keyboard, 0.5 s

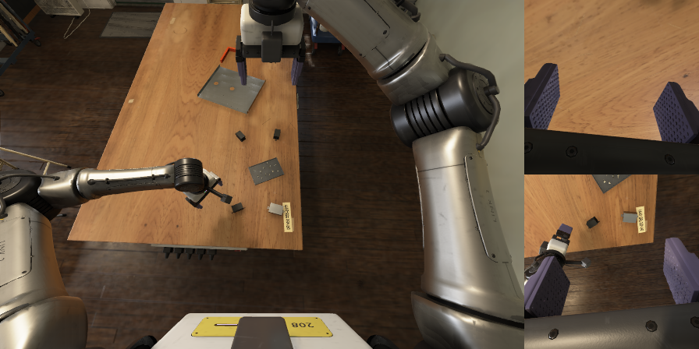R 15 261 324, 0 100 -1, 100 0 0, 94. L -195 608 166, 0 100 0, -61 0 -79, 94. Base. Head 0 69. Camera 775, 0 93 36, 100 0 0

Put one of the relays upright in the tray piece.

L> d59 f80 s6 e26
